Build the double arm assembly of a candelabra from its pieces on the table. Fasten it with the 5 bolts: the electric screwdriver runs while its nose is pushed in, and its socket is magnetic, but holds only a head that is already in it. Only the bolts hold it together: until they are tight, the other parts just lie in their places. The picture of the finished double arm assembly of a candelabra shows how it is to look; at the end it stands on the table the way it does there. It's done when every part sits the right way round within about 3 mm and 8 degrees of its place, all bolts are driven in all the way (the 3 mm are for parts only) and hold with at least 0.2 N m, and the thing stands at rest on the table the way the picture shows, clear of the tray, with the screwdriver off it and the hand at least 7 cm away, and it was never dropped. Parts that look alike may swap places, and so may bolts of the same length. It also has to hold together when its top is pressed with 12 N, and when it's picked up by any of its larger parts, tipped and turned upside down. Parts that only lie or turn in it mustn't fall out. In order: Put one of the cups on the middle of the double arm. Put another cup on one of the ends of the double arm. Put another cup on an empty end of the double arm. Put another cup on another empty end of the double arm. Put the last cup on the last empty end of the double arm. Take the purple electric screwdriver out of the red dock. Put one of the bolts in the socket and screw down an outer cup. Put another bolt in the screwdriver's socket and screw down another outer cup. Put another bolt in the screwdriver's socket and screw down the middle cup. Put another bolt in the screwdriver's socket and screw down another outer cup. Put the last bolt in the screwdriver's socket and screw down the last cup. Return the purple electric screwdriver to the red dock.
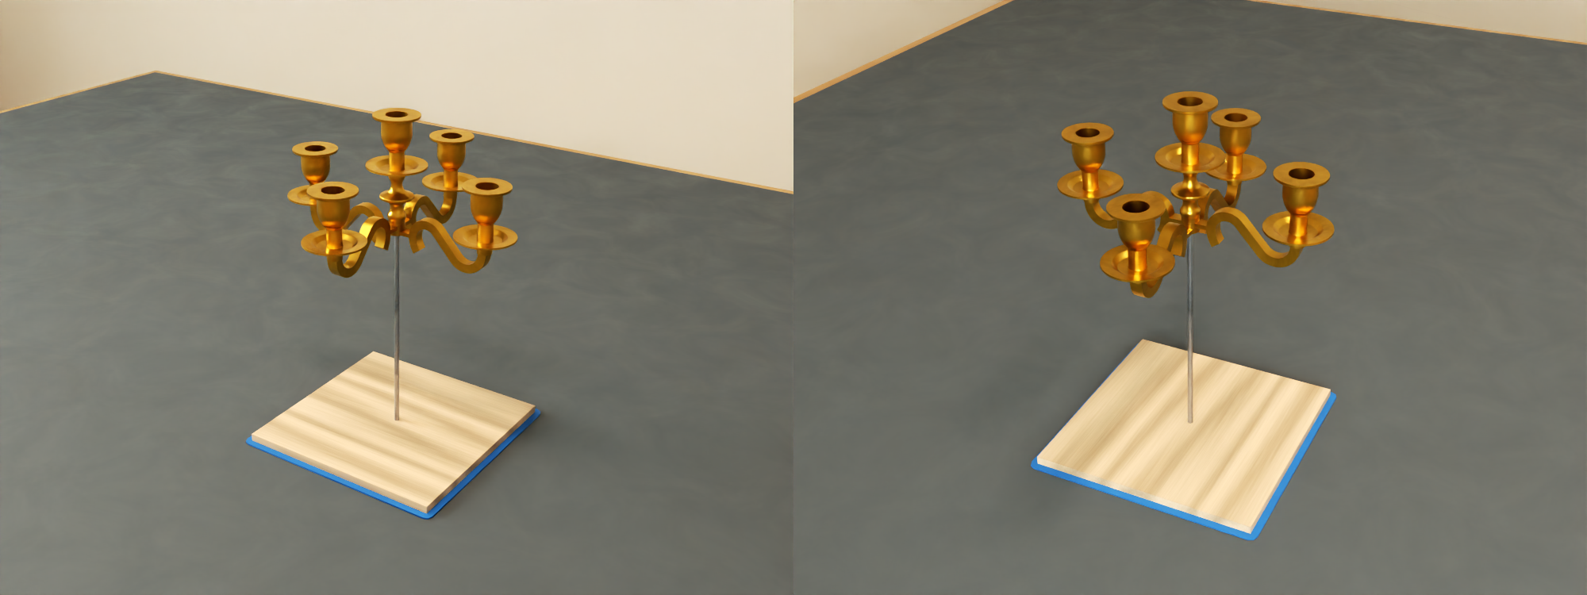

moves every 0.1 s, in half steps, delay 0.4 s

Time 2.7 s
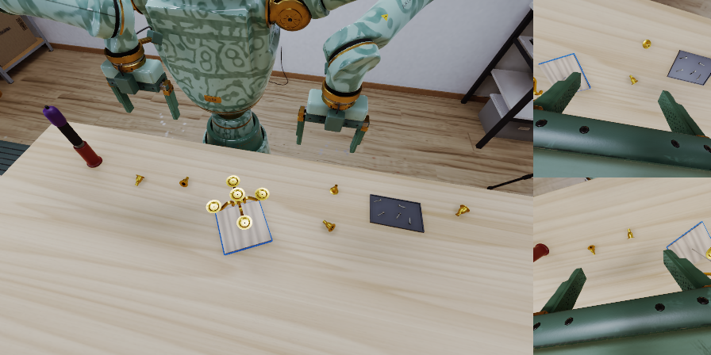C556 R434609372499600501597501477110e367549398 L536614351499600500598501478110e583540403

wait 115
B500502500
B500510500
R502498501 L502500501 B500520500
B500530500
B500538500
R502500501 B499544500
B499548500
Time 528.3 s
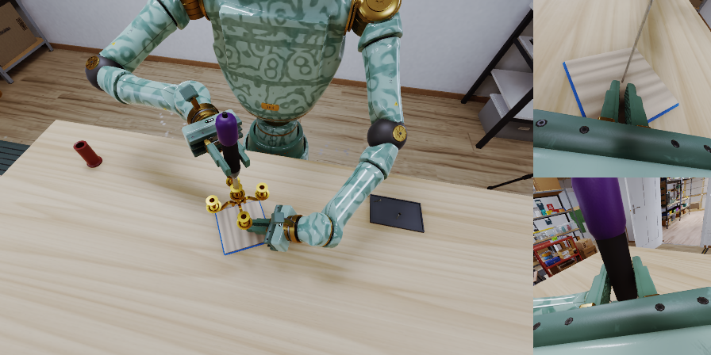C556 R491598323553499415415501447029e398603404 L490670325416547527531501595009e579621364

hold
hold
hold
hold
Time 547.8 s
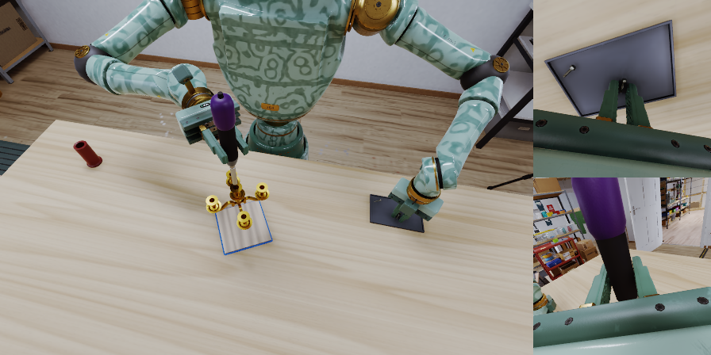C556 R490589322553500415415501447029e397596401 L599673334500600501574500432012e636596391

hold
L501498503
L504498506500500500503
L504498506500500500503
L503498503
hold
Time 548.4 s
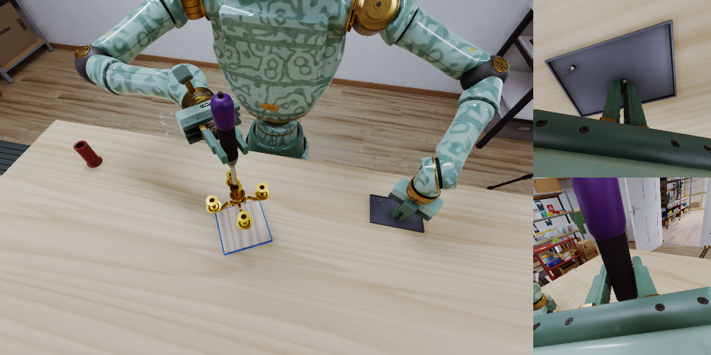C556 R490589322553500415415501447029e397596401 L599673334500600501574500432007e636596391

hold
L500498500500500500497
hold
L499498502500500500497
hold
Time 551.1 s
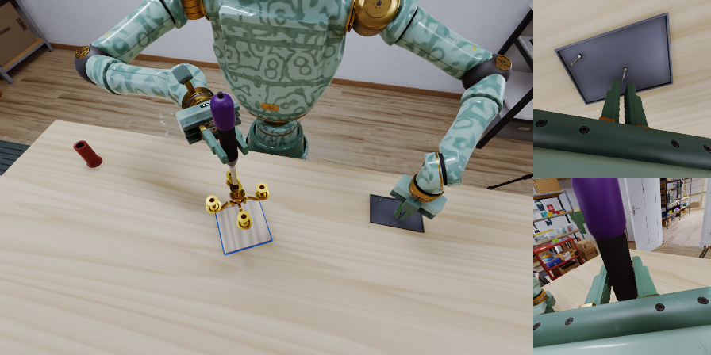C556 R490589322553500415415501447029e397596401 L597667332500600501574500432008e636595390

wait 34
L501500503
L503504503
L503506503499498502500
L502506505
L504506506500498500500
L504508506500498500500
L505508504500498500500
L503508503500498500500
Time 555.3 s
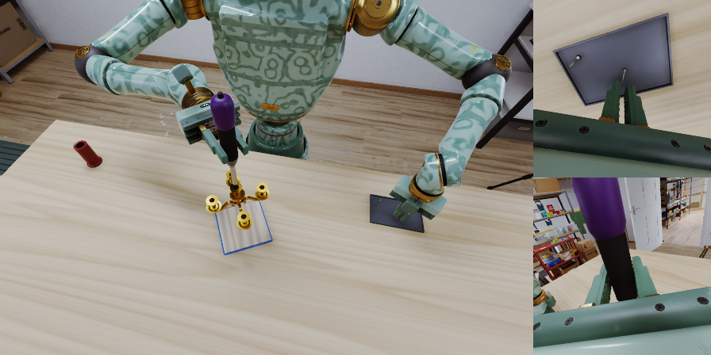C556 R490589322553500415415501447029e397596401 L597668333500600500574500433008e636595390

L503508503500498500500
L501508503
L501506503
L499504502
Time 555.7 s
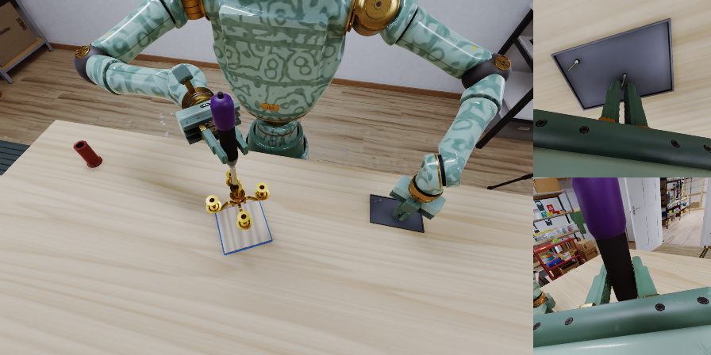C556 R490589322553500415415501447029e397596401 L598670334499600500575501434008e637595391

L499504502
hold
L499502502
hold
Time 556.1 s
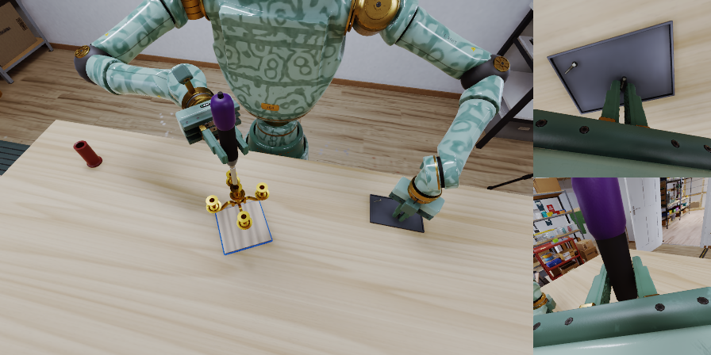C556 R490589322553500415415501447029e397596401 L598672334499600500575501434008e637596391

L500502500
hold
L500498500
hold
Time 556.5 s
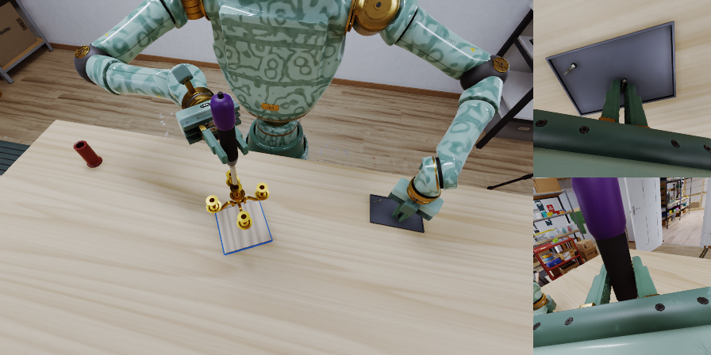C556 R490589322553500415415501447029e397596401 L598673334499600500575501434008e636596391

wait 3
L501500503500500500503
L501500503500500500503
L499498502500500500496
hold
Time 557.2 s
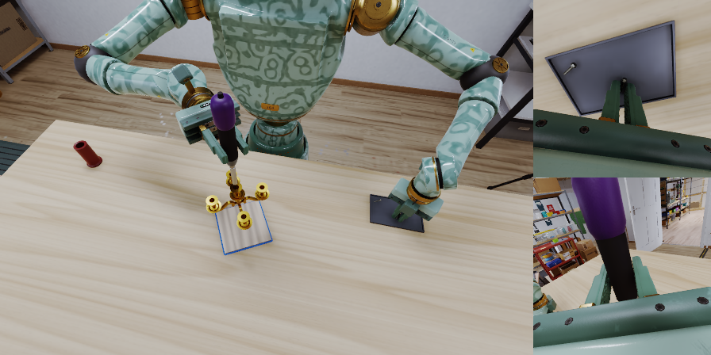C556 R490589322553500415415501447029e397596401 L598673334499600500575501434008e636596391

hold
hold
hold
L503500503
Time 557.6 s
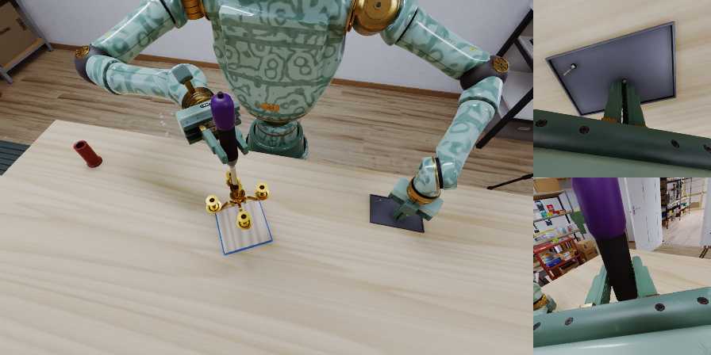C556 R490589322553500415415501447029e397596401 L598673334499600500575501434004e636596391

L504500506
hold
hold
L502498501
L502498501500500500497
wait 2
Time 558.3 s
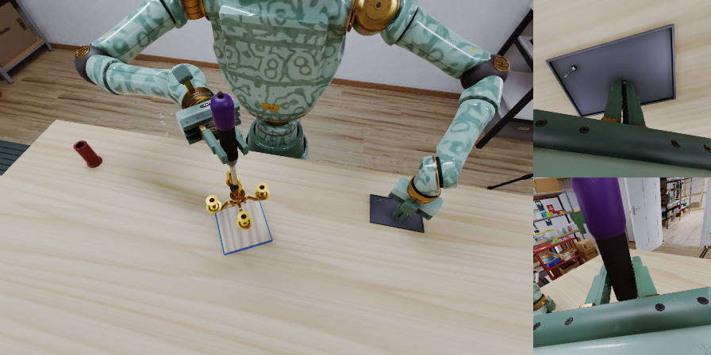C556 R490589322553500415415501447029e397596401 L599673335499600500575501434004e637596392

hold
hold
L499500502500500500504
hold
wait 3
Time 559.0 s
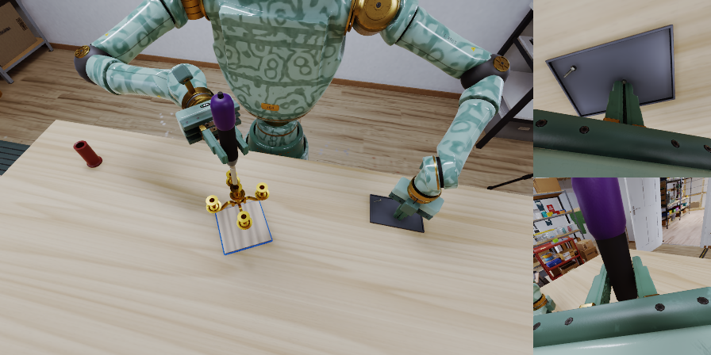C556 R490589322553500415415501447029e397596401 L599673335499600501575501434002e637596392

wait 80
Le502488494
Le502476490
Le500474489
Le500474489
Le500476489
Le500478489
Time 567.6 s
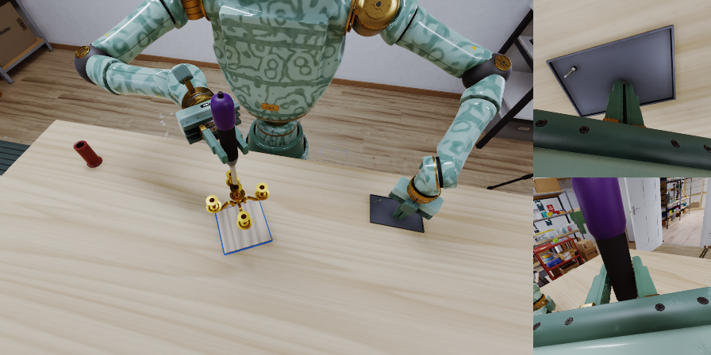C556 R490589322553500415415501447029e397596401 L599673335500600501575501434002e637595391

Le498478488
Le498478488
Le497478490
Le496478490
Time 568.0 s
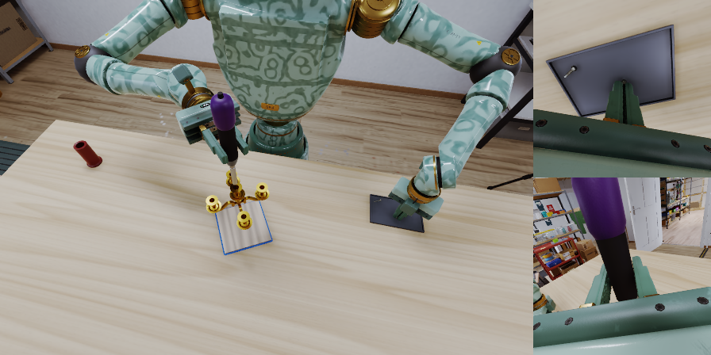C556 R490589322553500415415501447029e397596401 L599673335499600501575501434002e637589389

Le496476488
Le495476487
Le495478487
hold
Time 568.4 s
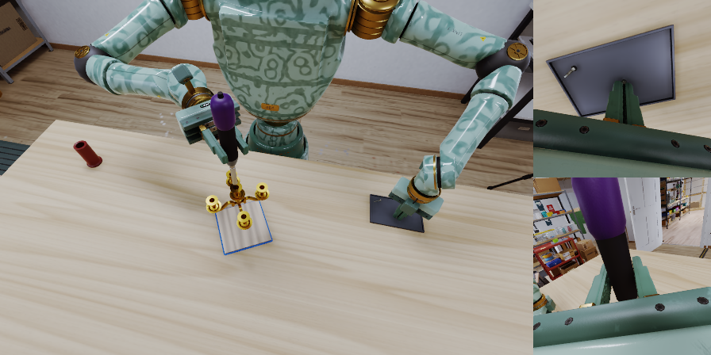C556 R490588322553500415415501447029e397596401 L599673335499600501575501434002e636585386

hold
hold
hold
hold
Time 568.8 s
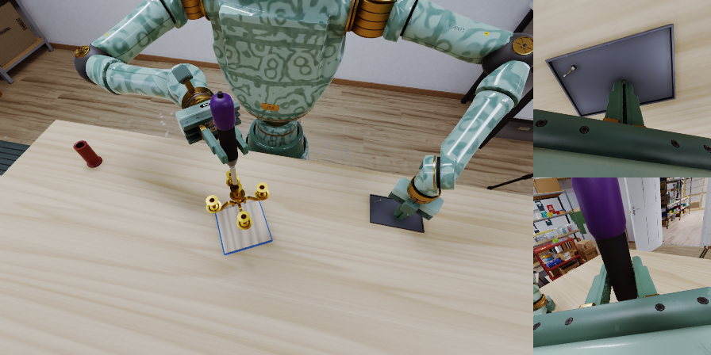C556 R490589322553500415415501447029e397596401 L599673335499600500575501434002e635580384

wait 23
R504498500 L500492500
R515500495501500498500 L497478501
R531500489503500497500 L480462501497518507500
R552498478507500494500 L450448497491552522500
R570498470510500491500 L427446494486578535500
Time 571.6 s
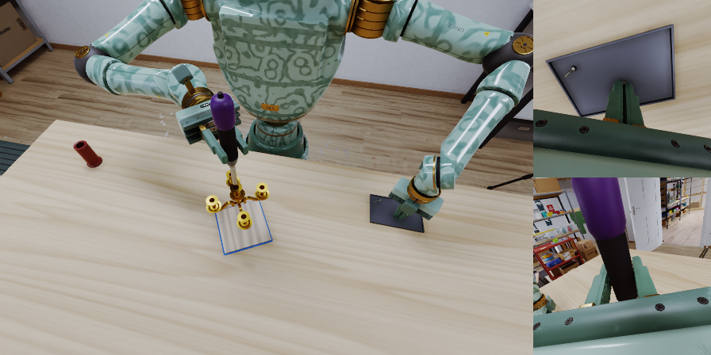C556 R490589322553500415415501447029e397596401 L599673335499600501575501434002e635579383

R580502463513500490500 L422454496479588541500
R582506464513500490500 L424460497472590543500
R580508468511500489500 L428462497464586541500
R564510476508500490500 L431462495458580539500
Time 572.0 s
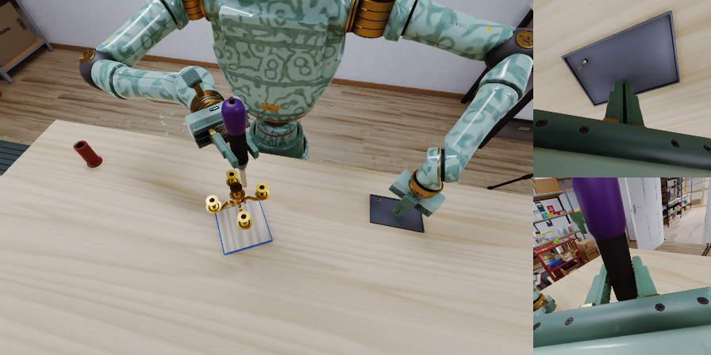C556 R497589319553501415415505447029e402597396 L594666334492600498563503422002e637578386

R539512488 L434466497453572537500
R517512496 L437468496447566535500
R504506500 L439468495441560532500
L441468495437552526500
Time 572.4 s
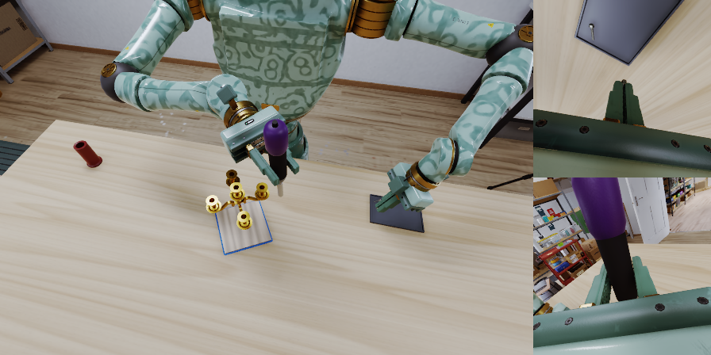C556 R516591311553505416416517448029e422599384 L576656332458590493495490401002e639578389

L443470496431544521500
L444472494425538515500
L444472490421530509500
L444470490416524500500
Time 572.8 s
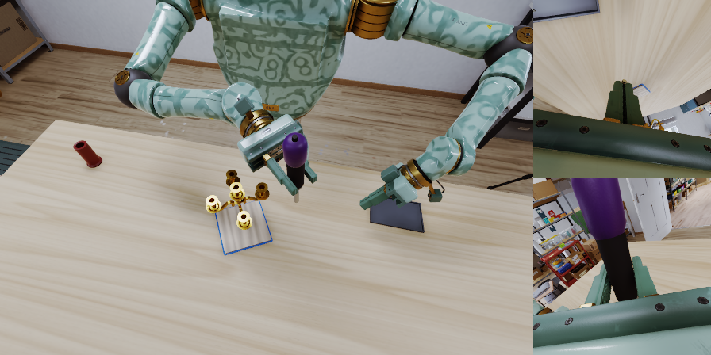C556 R520593309553505416416519448029e424600384 L565650331436576488461454420002e639579390

L446470489412518492500e494502489
L450472490421512492500e485484472
L464478494445508493500
L477486497464502492500
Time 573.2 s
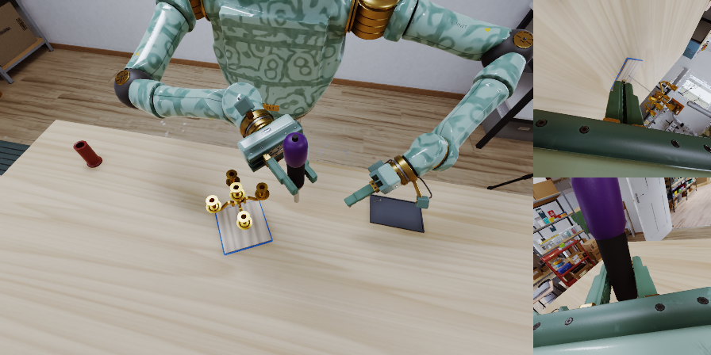C556 R520593309553505416416519448029e424600384 L553644328423558473450419469002e640582391

L484490498471500491500
L485490494471500491500
L484488496471500491500e491504485
L482488497471500492500
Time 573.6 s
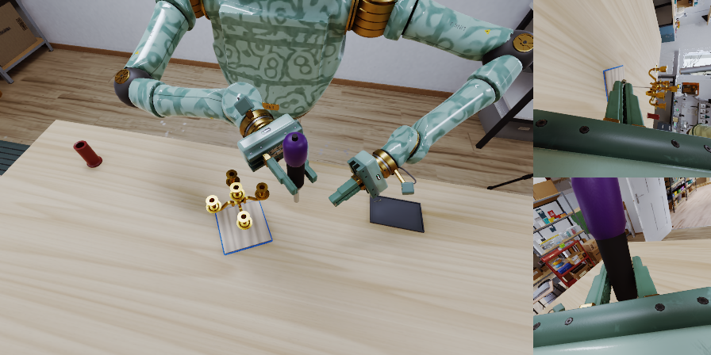C556 R520593309553505416416519448029e424600384 L543638326422542453444419519002e637579387

L476486496464500487500e488514482
R501496503500500500500 L472482495457498483500e481516477
R501498503 L469480496454496479500e478520476
L467478495452496480500
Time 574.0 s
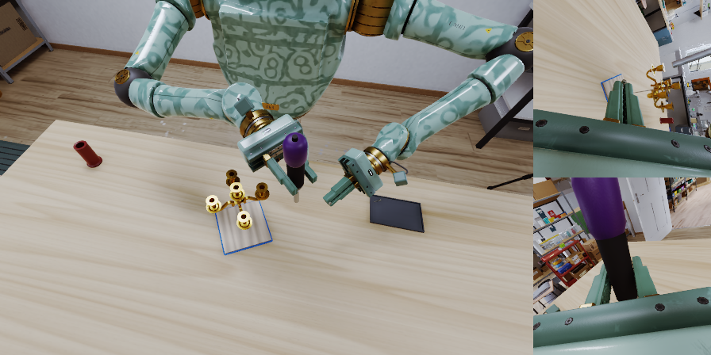C556 R520593310553505416416519448029e424600384 L539636325426536444438431537002e634577381

L465480495454496479500
L463480491457496478500
L461480489458494476500
L463482489458492476500
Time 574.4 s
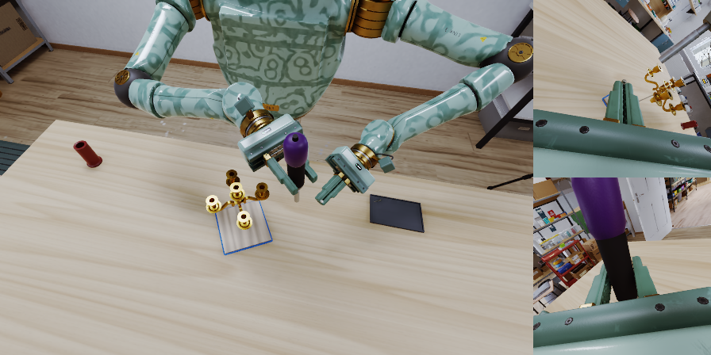C556 R520593309553505416416519448029e424600384 L533633323430528434431451553002e631580377

L467486486469494481500
L472490484481496488500
L483494489491498496500
L494498498496500498500
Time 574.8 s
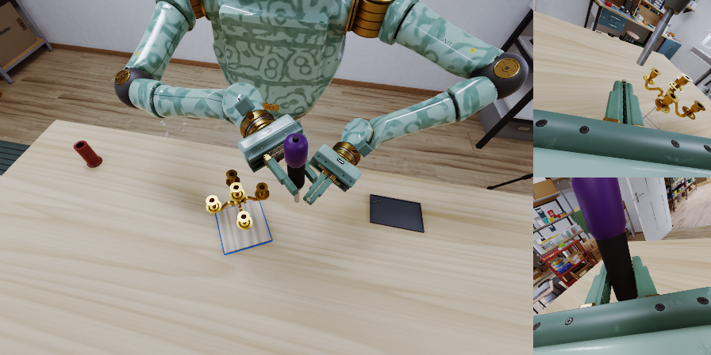C556 R520593309553505416416519448029e425600384 L526628321436516425423483562002e622583369

hold
L501498503
hold
hold
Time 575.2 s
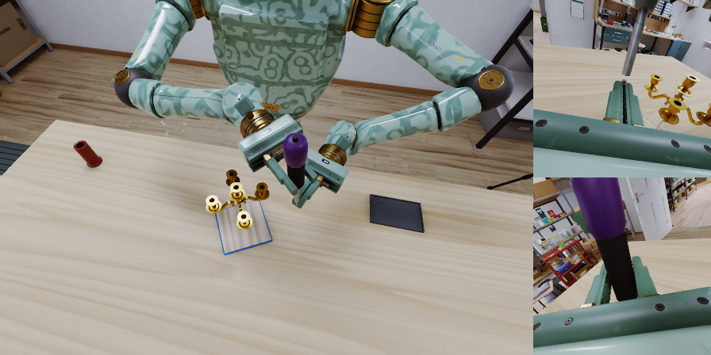C556 R520593309553505416416519448029e425600384 L520626318440510421420500560002e615585363

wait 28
R499498502
R499500502
R498502499502500501500
R498504499
R500504500
R499504502
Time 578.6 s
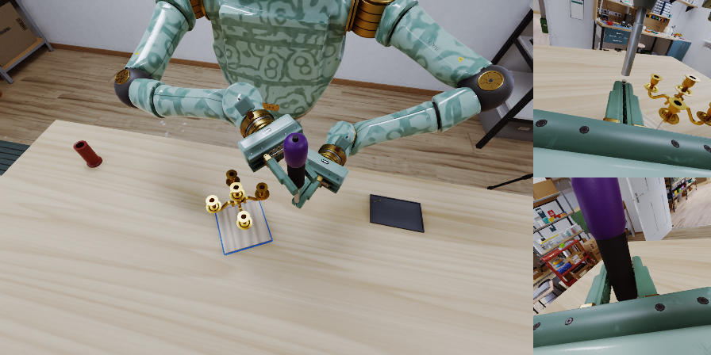C556 R520593309553505416416519448029e424600384 L520626318440510421420501561002e615585363

R501502503
R501502503
R502500505
hold
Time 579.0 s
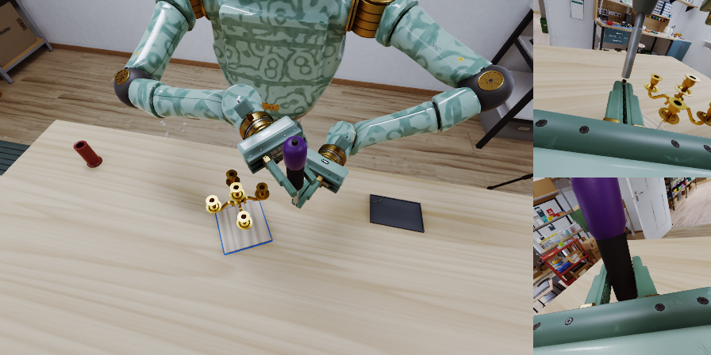C556 R519594309553506416416519449029e424600384 L520626318440510421420501561002e615585363

R502500505
hold
R502500505
R505496509494500504500
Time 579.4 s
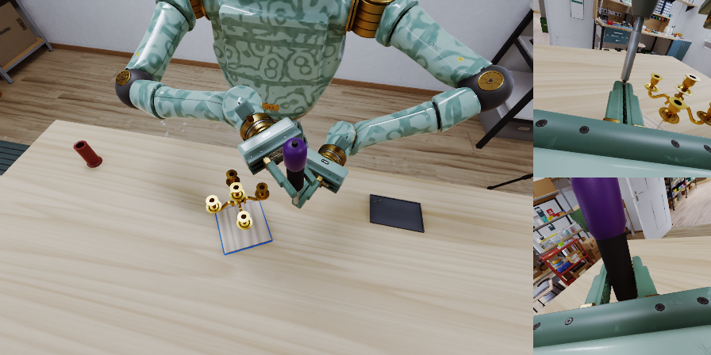C556 R520595309553506416416519448029e425601384 L520626319440510421420501561002e615585363

R511494515488500508500
R512494518485500511500
R512496518484498513500
R511498515487498510500
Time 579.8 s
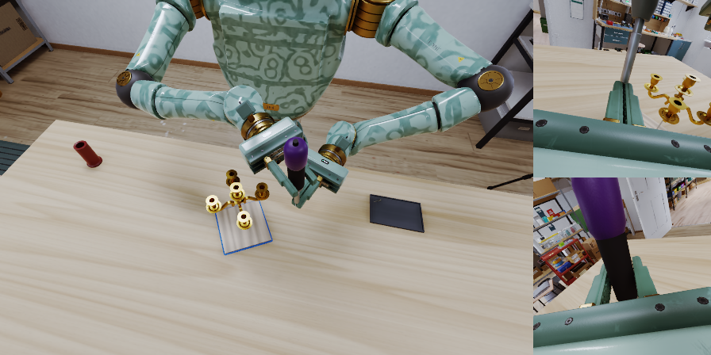C556 R520595310553506416416519448029e425601384 L520626318440510421420501561002e615585363

R508500512491500507500
R506502507496500505500
R503504503
R499506502500500500500
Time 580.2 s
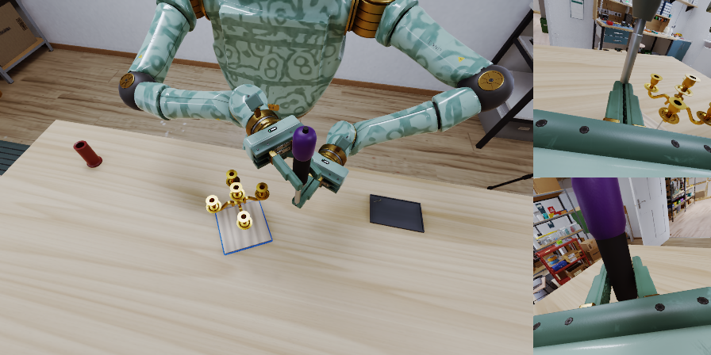C556 R522595313553501415416507447029e426603384 L520626319440510421420501561002e615585363

R499506502
hold
R499504502
hold
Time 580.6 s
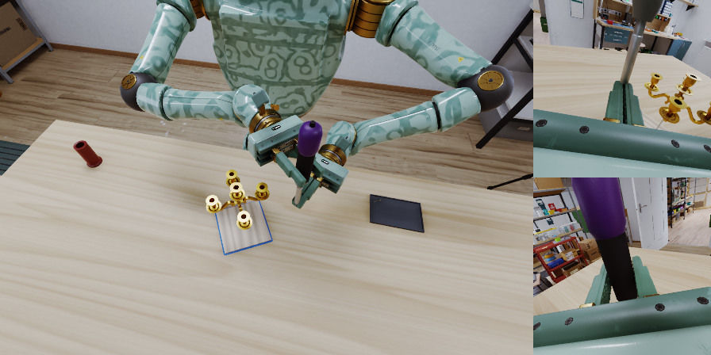C556 R524595314553499415415501447029e426603385 L520627319440510421420501560002e615585363

R499506502
hold
hold
R501500503
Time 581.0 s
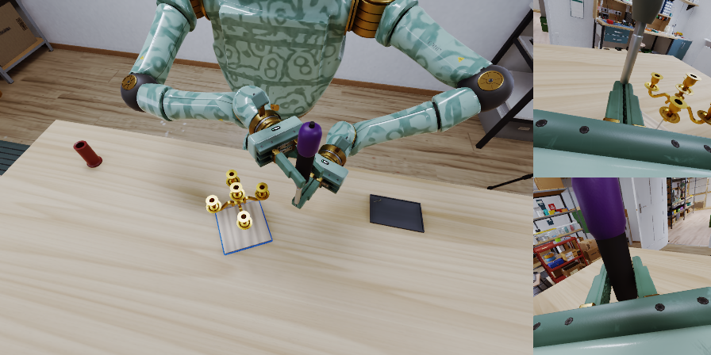C556 R523595314553499415415501447029e426604385 L520627318440510421420501561002e615585363

R501494503
R501492503
hold
R501496503
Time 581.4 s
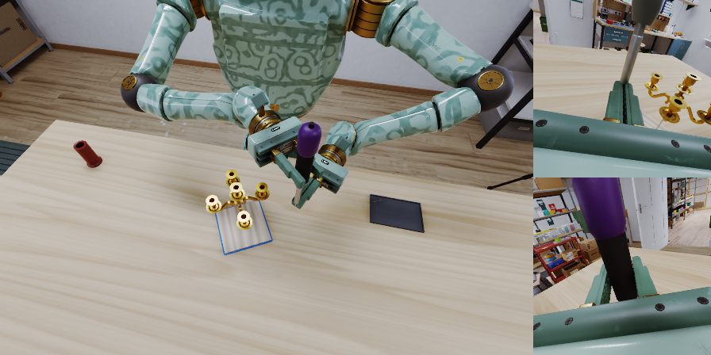C556 R523596314553499415415501447029e426604385 L520627319440510421421501561002e615585363

hold
hold
hold
R499498502
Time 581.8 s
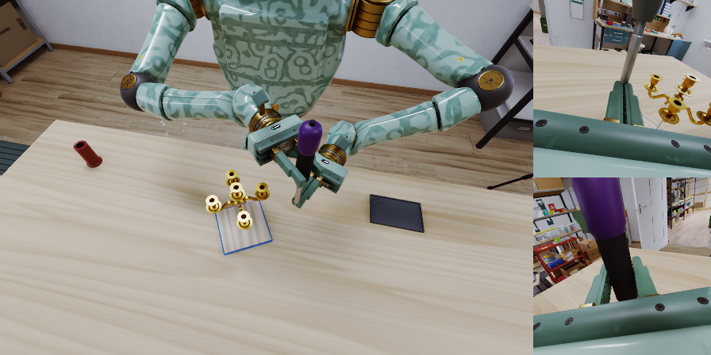C556 R523595314553499415415501447029e426603384 L520626319440510421420501561001e615585363

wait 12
L500500500500500500527
hold
hold
hold
hold
hold
hold
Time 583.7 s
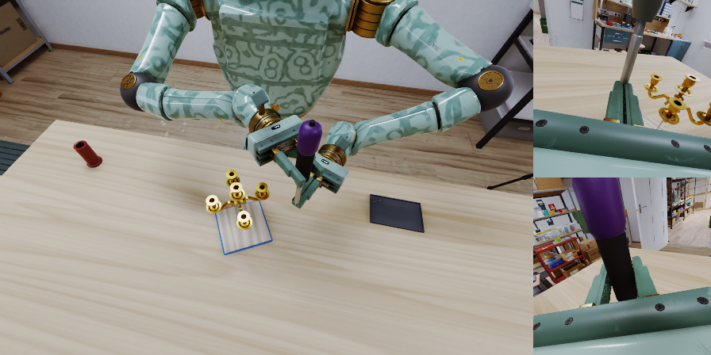C556 R523595314553499415415501447029e426603384 L520626318440509421420501561001e615585363

hold
R499492502
R499482502
R493470506
R477458514
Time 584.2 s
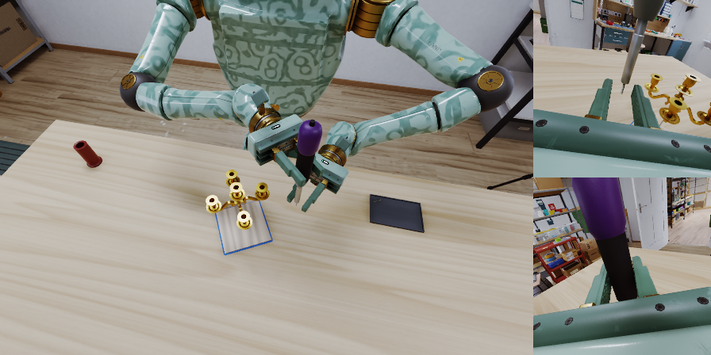C556 R523595314553499415415501447029e426603384 L520626318440510421420501561028e615585363

R458458524 L501496503
R441474534 L500492504
R430492540 L500488506
R426498543 L503482508
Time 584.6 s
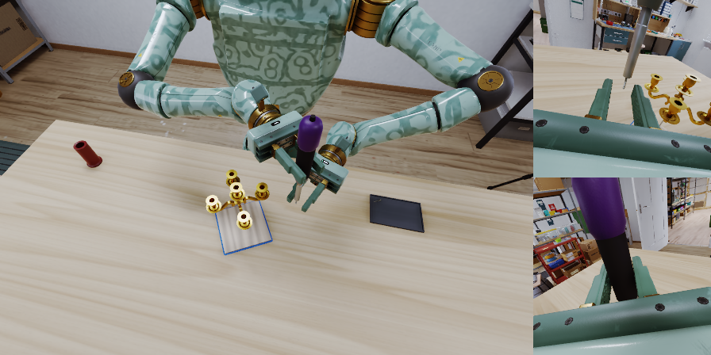C556 R523591315553499415415501447029e426601384 L520626318440510421420501561028e615585363

R427504541 L504478510500500500494
R428510540 L507478509
R430516540 L505480509500500500494
R433518542 L504484506
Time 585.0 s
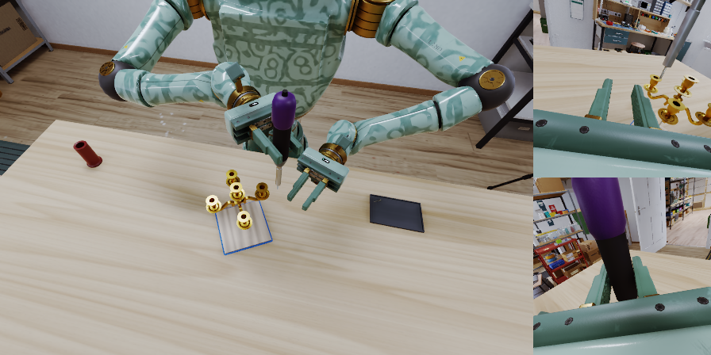C556 R509586322553499415415501447029e410597391 L520625319440510421420501561028e616584364

R443520539 L503490503500500500494
R457520530
R475518518
R490514509
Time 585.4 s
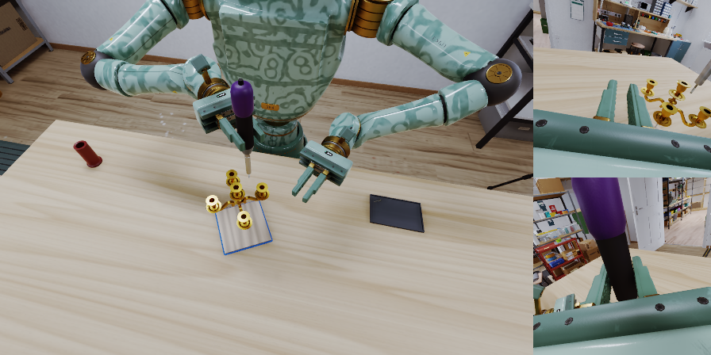C556 R494589331553499415415501447029e396598404 L521621321440510421420501561016e618582365

R498508506
hold
L499498502499500502503
hold
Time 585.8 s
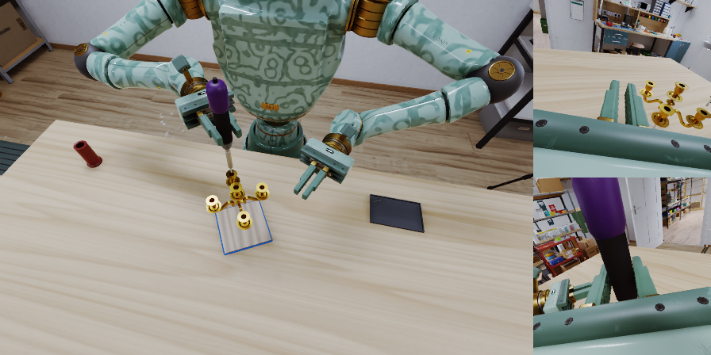C556 R486592336553499415415501447029e391599411 L521620321440510421420501561010e619582365

L501498503500500500496
hold
hold
L500500500
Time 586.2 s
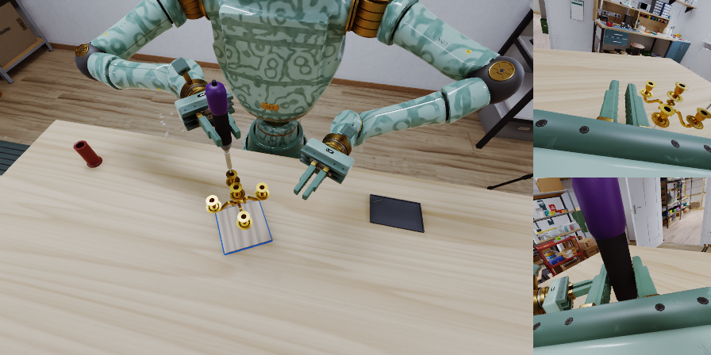C556 R486594337553499415415501447029e390600412 L521620321440509421420501561013e618582365

hold
hold
hold
hold
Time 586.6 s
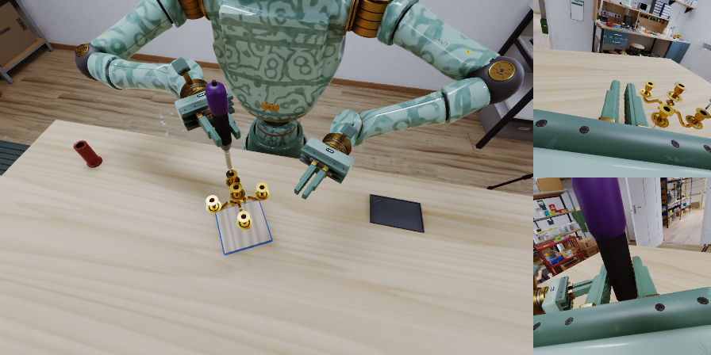C556 R486594337553499415415501447029e390600412 L521620321440510421420501561009e619582365

hold
hold
hold
hold
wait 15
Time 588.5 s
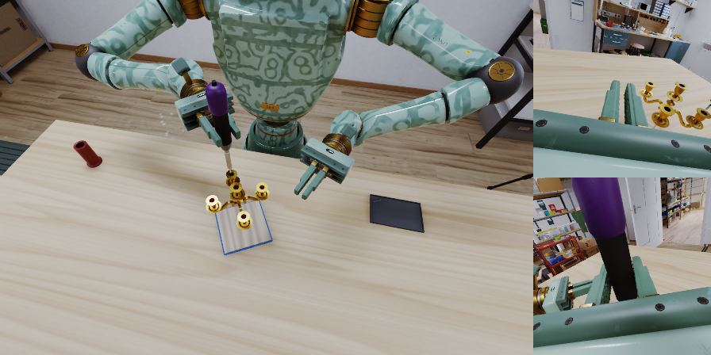C556 R486594337553499415415501447029e390600412 L521620321440510421420501561009e619582365

hold
hold
hold
hold
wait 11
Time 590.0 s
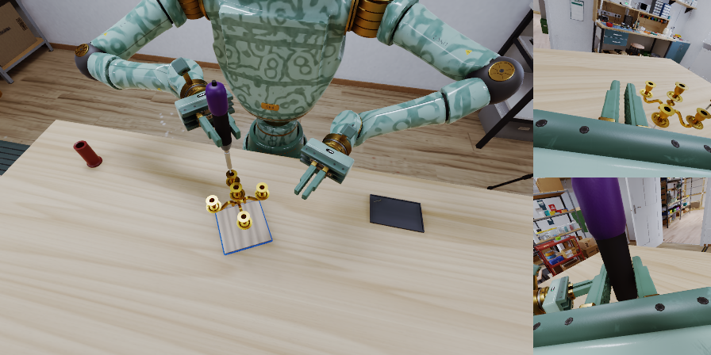C556 R486594337553499415415501447029e390600412 L521620321440510421420501561009e619582365

hold
hold
hold
hold
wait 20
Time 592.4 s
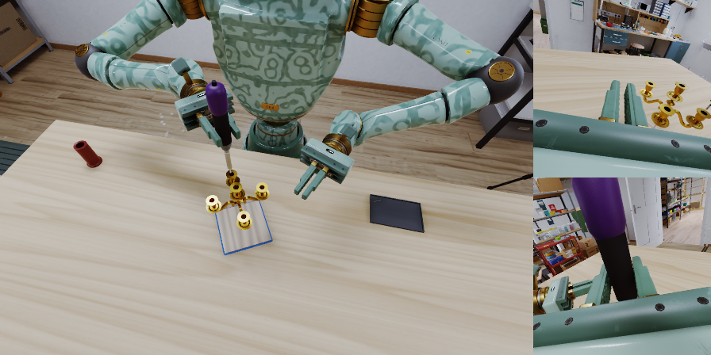C556 R486594337553499415415501447029e390600412 L521620321440510421420501561009e619582365

hold
hold
hold
hold
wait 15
